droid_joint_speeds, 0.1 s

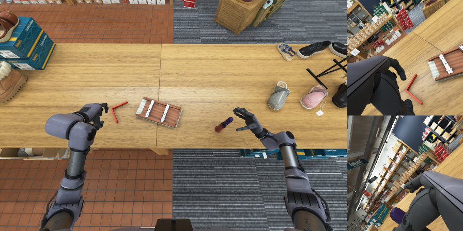R joints 1 41 64 148 -69 -25, 449 -355 987, 9 99 6, 99 -9 11, 96, tips 15 -12 123, 26 104 125, 5 106 125, -16 106 122, -39 100 104. L joints -2 30 130 23 -87 19, 440 350 1042, 0 0 -100, -100 0 0, 26, tips 15 -18 108, 23 -74 110, 5 -43 74, -11 -40 66, -27 -38 60. Torso joints 558. Base. Head 0 69. Camera 216 0 1645, 36 0 -93, 0 -100 0

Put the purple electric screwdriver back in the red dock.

[0.00, 0.02, 0.01, 0.01, 0.00, 0.01, 0.00, 0.000, 0.000, 0.000, 0.000, 0.000, 0.000, 0.000, 0.000, 0.000, 0.000, 0.000, 0.000, 0.000, 0.000, 0.000, 0.00, -0.01, 0.00, -0.01, 0.00, -0.01, 0.73, 0.000, 0.000, 0.000, 0.000, 0.000, 0.000, 0.000, 0.000, 0.000, 0.000, 0.000, 0.000, 0.000, 0.000, 0.000, 0.000, 0.000, 0.000, 0.00, 0.00, 0.00]
